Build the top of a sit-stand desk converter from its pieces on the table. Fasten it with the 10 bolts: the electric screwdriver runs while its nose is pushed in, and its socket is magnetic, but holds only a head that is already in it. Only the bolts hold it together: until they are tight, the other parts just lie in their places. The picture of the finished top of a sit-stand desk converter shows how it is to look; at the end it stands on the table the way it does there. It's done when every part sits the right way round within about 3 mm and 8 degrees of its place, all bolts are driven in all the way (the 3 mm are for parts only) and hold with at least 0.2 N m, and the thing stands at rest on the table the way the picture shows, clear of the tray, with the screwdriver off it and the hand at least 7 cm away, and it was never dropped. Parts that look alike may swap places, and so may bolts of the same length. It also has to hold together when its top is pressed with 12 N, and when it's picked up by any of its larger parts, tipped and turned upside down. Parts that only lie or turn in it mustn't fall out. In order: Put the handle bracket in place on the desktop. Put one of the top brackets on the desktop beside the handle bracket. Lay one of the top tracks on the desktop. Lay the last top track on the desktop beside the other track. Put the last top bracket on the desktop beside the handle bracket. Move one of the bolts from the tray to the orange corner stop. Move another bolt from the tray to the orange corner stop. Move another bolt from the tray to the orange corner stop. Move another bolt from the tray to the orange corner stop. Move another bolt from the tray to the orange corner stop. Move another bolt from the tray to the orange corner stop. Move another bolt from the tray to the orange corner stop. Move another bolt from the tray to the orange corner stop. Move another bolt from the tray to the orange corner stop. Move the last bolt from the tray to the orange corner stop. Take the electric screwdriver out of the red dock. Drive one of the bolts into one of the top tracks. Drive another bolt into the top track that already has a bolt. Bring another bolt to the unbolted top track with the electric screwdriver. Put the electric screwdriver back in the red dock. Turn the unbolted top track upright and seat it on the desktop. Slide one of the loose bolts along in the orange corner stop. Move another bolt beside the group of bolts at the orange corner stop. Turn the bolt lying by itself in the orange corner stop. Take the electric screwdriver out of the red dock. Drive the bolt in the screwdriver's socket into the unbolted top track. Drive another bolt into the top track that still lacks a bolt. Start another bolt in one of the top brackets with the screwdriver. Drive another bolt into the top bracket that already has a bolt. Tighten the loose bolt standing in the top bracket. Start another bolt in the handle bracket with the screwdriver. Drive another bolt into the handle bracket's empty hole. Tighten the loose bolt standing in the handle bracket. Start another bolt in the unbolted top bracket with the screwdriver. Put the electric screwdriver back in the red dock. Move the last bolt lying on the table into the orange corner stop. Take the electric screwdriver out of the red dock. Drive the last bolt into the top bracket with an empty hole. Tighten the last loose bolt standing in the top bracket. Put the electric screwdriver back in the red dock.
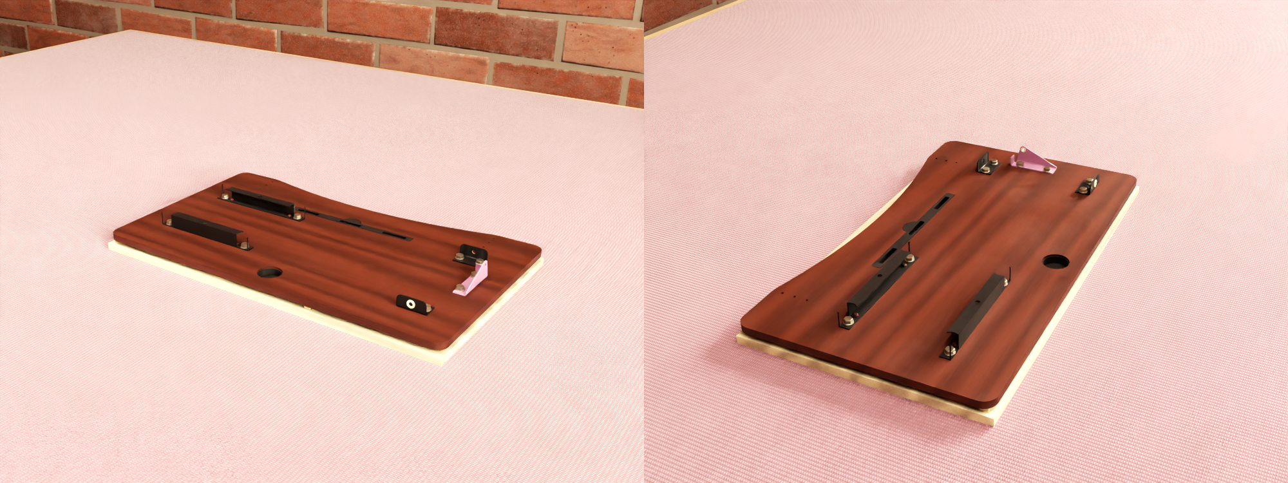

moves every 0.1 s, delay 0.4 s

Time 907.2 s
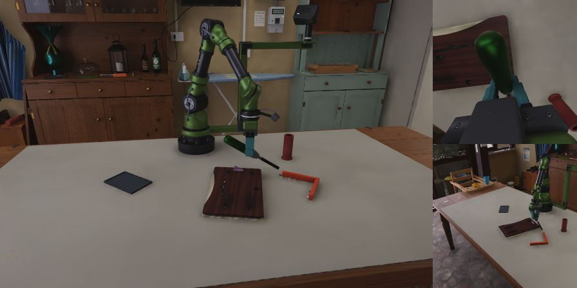C521 R531607494501600497507503600032e497501548

R505500480500483500500
R507500480500482500500
R508500481500482500500
R508499482500482500500
